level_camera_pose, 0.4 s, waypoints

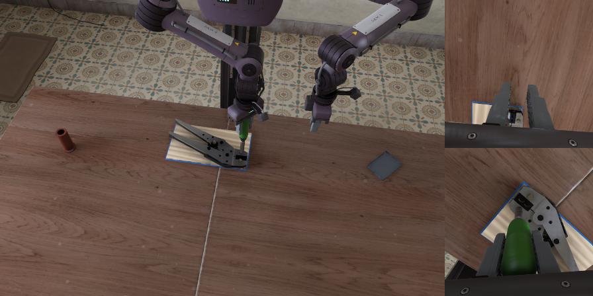R 83 983 784, 0 100 0, -80 0 -60, 31. L 297 913 741, 0 100 0, -12 -1 -99, 20. Base. Camera 1170, 1 81 58, 100 -1 0
R521746446500600500420500440031 L574728435500600500488499401020 B500500500

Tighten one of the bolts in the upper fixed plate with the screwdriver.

R521748446500600500420500440000 L574728435500600500488500401020
